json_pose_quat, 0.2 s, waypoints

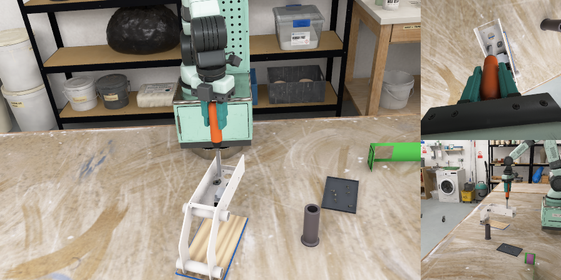R 376 26 1078, 1 0 -100, 46 89 0, 29. Camera 1247 88 1579, -84 -8 -54, -4 100 -8
{"arm": {"position": [0.376, 0.026, 1.078], "rotation": [0.004, 0.237, 0.971, -0.001], "gripper": 0.029}}

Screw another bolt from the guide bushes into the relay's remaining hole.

{"arm": {"position": [0.375, 0.026, 1.077], "rotation": [0.004, 0.390, 0.921, -0.001], "gripper": 0.000}}
